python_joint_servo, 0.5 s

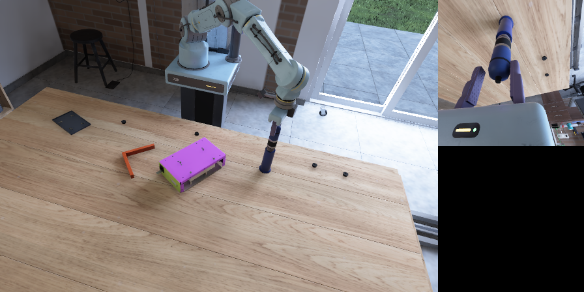R joints -38 56 17 62 -37 76 -41, 518 473 219, 0 0 -100, -96 27 0, 44. Torso joints 568. Base. Camera 1325 427 825, -71 -14 -69, -26 96 7
arm.servo_j([-0.663, 0.969, 0.301, 1.089, -0.649, 1.326, -0.712])
arm.gripper.move(0.044)
torso.move(0.568)
base.move(0.000, 0.000, 0.000)

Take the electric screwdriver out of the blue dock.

arm.servo_j([-0.662, 1.002, 0.298, 1.111, -0.639, 1.260, -0.679])
